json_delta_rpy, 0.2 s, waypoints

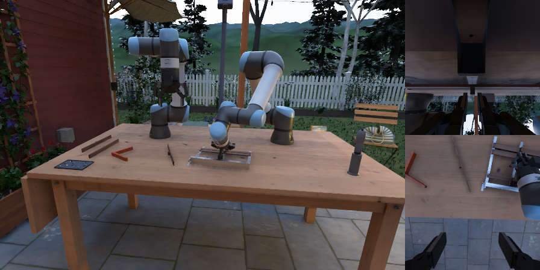R 604 -194 319, 1 1 -100, -3 100 1, 85. L 365 41 43, -81 11 -58, -13 -99 0, 18. Camera 1563 52 470, -95 -11 -28, -12 99 1

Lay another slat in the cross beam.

{"right": {"position": {"x": -15.9, "y": -8.1, "z": -19.6}, "rotation": {"roll": 0.3, "pitch": -3.1, "yaw": 9.4}, "grip": 0.93}, "left": {"position": {"x": -0.3, "y": 4.6, "z": 17.1}, "rotation": {"roll": 0.1, "pitch": 0.0, "yaw": 0.0}}}
